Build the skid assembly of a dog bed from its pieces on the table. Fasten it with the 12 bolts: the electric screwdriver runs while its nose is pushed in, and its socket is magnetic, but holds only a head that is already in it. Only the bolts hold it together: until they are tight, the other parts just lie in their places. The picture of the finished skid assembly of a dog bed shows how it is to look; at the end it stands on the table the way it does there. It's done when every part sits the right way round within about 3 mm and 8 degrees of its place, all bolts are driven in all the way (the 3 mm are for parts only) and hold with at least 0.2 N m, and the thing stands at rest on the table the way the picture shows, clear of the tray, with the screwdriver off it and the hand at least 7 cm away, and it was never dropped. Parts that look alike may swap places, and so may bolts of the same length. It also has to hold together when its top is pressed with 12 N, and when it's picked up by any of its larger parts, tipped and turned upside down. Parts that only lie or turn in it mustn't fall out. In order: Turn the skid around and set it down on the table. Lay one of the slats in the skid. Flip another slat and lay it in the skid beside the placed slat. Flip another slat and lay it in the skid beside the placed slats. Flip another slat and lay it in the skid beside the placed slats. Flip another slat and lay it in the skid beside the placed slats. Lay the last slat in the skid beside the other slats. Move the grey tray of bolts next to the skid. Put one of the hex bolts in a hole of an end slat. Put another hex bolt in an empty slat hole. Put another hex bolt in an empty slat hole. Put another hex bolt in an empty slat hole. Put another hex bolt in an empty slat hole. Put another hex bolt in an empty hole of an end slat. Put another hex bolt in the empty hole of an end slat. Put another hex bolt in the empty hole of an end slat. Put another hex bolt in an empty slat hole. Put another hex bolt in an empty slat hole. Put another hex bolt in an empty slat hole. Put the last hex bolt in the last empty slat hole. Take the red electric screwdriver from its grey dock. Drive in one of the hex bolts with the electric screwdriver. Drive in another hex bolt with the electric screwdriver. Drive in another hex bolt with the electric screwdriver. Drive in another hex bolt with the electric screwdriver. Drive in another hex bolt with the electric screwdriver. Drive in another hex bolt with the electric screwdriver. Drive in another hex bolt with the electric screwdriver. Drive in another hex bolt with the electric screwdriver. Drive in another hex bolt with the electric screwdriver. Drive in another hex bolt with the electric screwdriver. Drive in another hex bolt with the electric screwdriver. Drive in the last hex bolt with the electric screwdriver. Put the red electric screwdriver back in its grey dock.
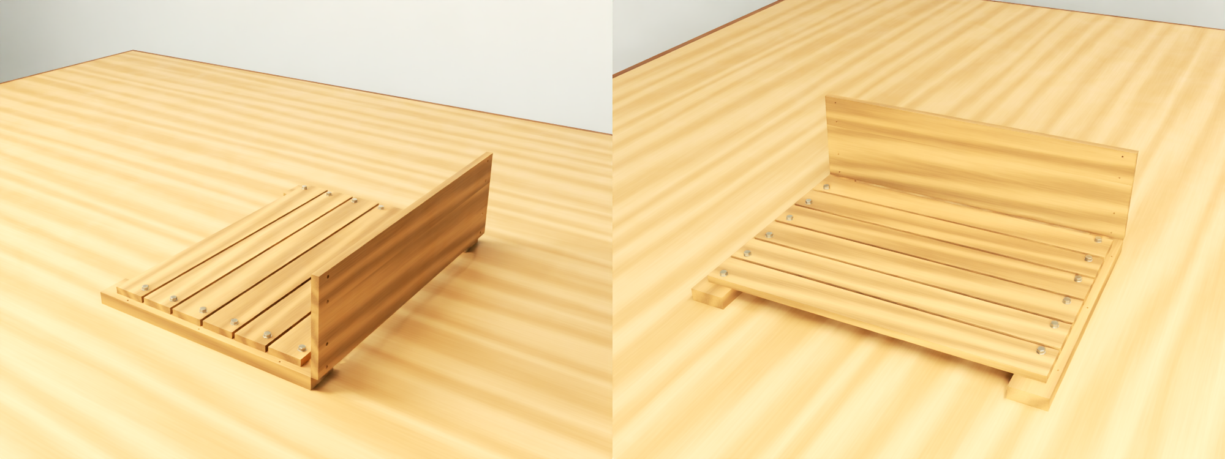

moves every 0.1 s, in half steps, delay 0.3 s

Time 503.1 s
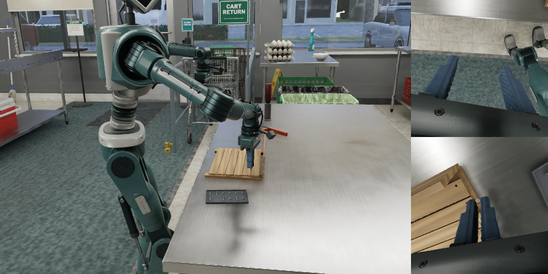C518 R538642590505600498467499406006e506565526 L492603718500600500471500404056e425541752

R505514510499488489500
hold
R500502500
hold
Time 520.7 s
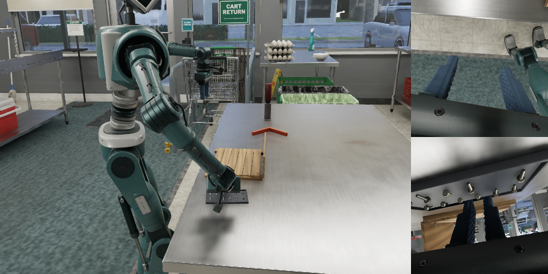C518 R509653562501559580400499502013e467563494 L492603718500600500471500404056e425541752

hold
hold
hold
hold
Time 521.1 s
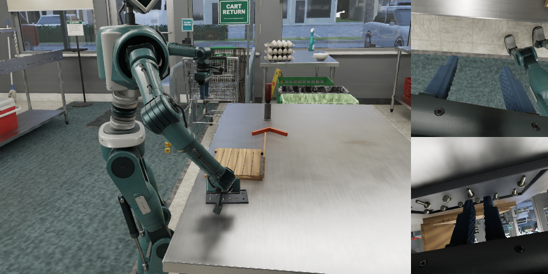C518 R509654561501559580400499502013e467563494 L492603718500600500471500404056e425541752

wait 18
R500502500500498500487
hold
hold
R497502500
R497500500497500500500
R497484500494500500500
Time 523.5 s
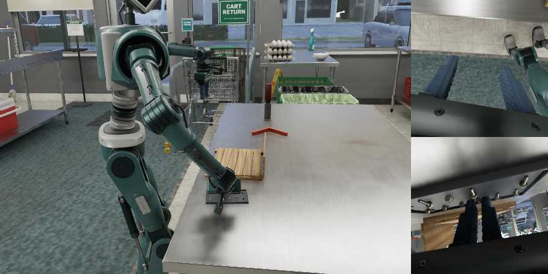C518 R510654561501559581400499501006e467564495 L492603718500600500471500404056e425541752

R500466503492496501500
R507464514484490500500
R516470524477484499500
R522478530472482499500
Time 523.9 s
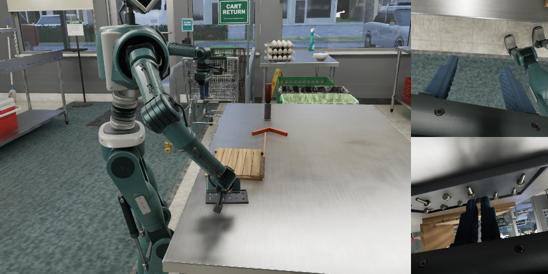C518 R509652561500562579400499501006e467559493 L492603718500600500471500404056e425541752

R526486531470484498500
R528490532471484496500
R528494532471484496500
R528496532470484495500
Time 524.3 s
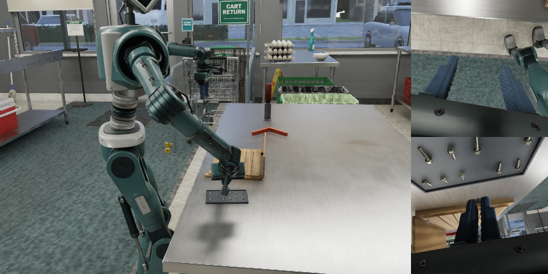C518 R513646567492575566401499489006e473557494 L492603718500600500471500404056e425541752

R528496532470484492500
R527496533471482491500
R527498533471482491500
R527498533471484491500
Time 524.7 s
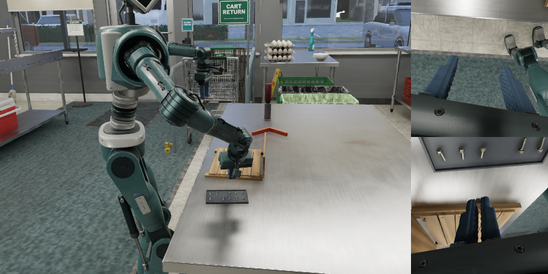C518 R519644574488588546403498477006e482561501 L492603718500600500471500404056e425541752

R527496533472484489500
R525496532472484489500
R522498532472484489500
R522498532474482488500
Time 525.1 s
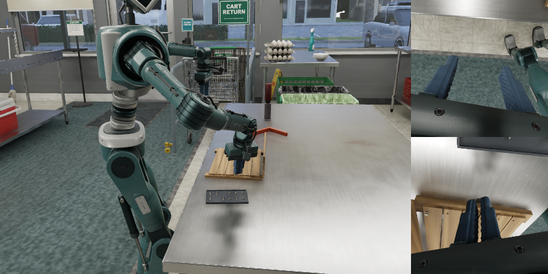C518 R525644582489596524406499465006e492566511 L492603718500600500471500404056e425541752

R522498532473482485500
R524500534475484483500
R524502531476484485500
R518510526479486487500
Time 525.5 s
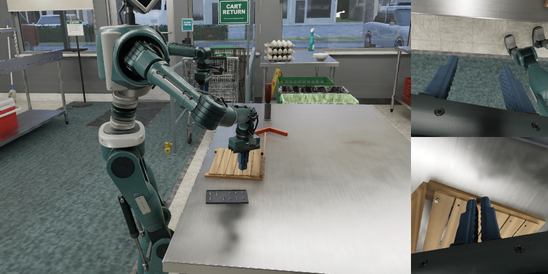C518 R530643589497600503412498453006e501570523 L492603718500600500471500404056e425541752

R513518519484488488500
R506516511491492492500
hold
hold
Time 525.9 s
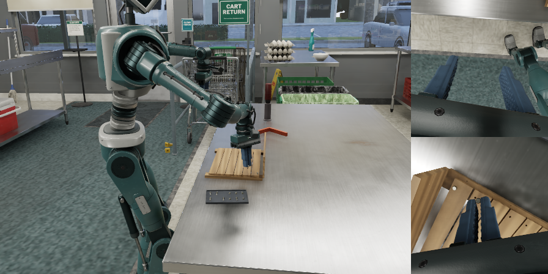C518 R535644595508599486418499443006e506572535 L492603718500600500471500404056e425541752

hold
hold
hold
hold
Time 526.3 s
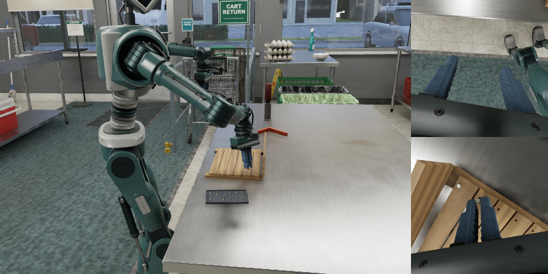C518 R535646596511598483419499441006e506573536 L492603718500600500471500404056e425541752

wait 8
R500502500499500502500
R499508502497502503500
R496512505497502503500
R496514505497500503500
R499512502
R499510502
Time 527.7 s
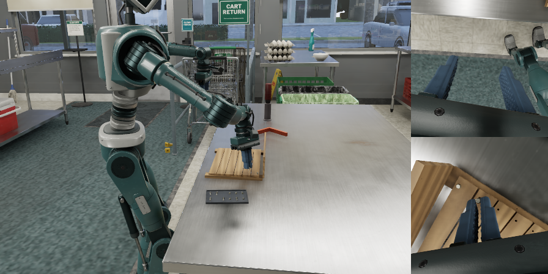C518 R535647596509598482418497442006e507573538 L492603718500600500471500404056e425541752

R499508502
R500506500
R501504498
hold
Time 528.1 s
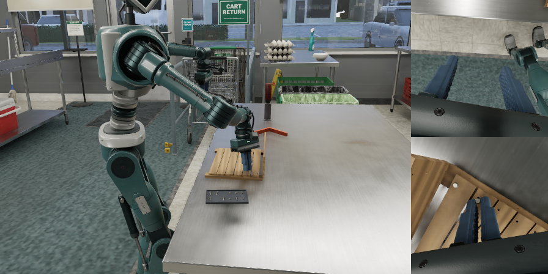C518 R535649597508598481419496442006e506574539 L492603718500600500471500404056e425541752

R503504497
hold
R504506495
R505506494
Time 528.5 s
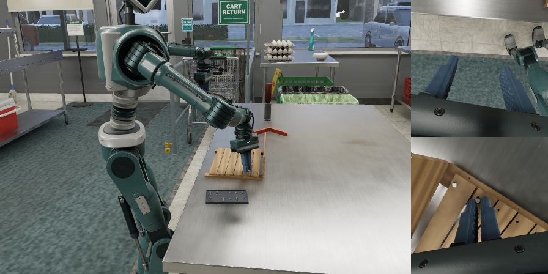C518 R535650597508598481419496442006e506574539 L492603718500600500471500404056e425541752

R505506491
hold
R502506494496502499500
R501504496491502495500
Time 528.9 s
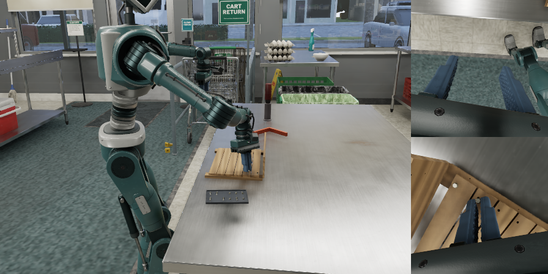C518 R535650596508598482419496442006e506574538 L492603718500600500471500404056e425541752

R501506498487500491500
R497506500484500488500
R497506500484500488500
R498504499487500491500
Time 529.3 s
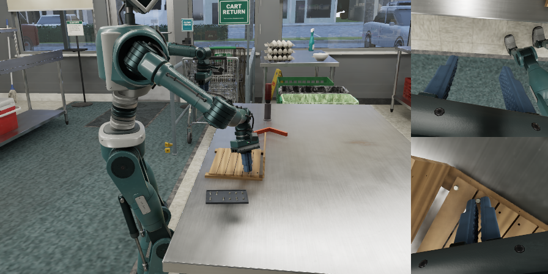C518 R536650596512596476418496443006e507575541 L492603718500600500471500404056e425541752

R498502499490500494500
hold
hold
hold
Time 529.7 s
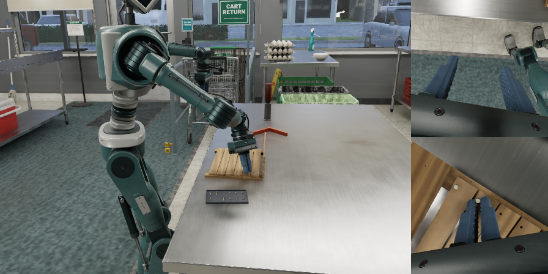C518 R535651596519592467418496443006e507576545 L492603718500600500471500404056e425541752

hold
hold
hold
hold
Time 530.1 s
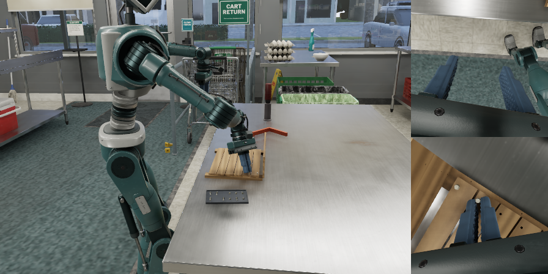C518 R535651596519592466418496443006e507577546 L492603718500600500471500404056e425541752

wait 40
R500500500500500500515
R500500500500500500507
hold
R500500500
R500490500502500501500
R503472500503502503500
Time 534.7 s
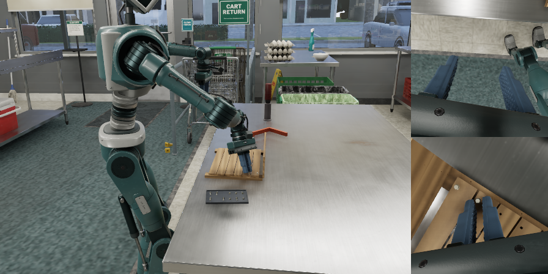C518 R535651596519592466418496443013e507577546 L492603718500600500471500404056e425541752

R501466498510508506500
R498474496519514511500e500482466
R498484493524516515500
R498490493528516516500
